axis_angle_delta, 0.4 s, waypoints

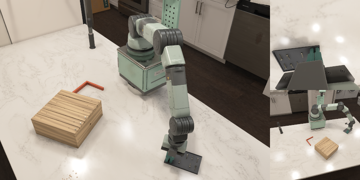R 249 488 17, 6 -11 -99, 58 -81 12, 6. Camera 762 914 913, -48 -62 -62, -79 61 0

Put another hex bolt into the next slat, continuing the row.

position: 0.2 -0.4 0.8; rotation: 0.19 0.88 -0.43 1.0; gripper: 0.0
